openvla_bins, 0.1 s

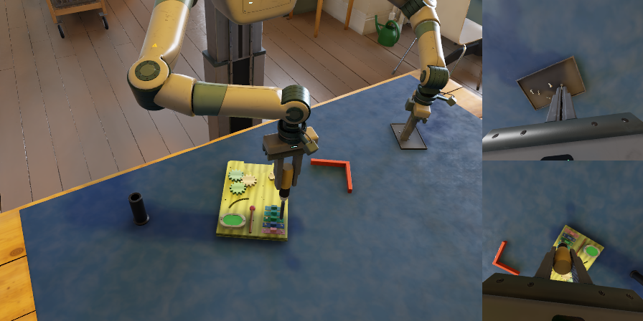R 121 59 1072, 0 72 69, -96 20 -20, 34. L 611 -89 1472, -9 71 70, -25 67 -70, 2. Base. Camera 1736, 0 -72 -69

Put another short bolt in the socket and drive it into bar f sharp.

128 127 128 128 128 128 1 128 128 128 128 128 128 0 128 128 128
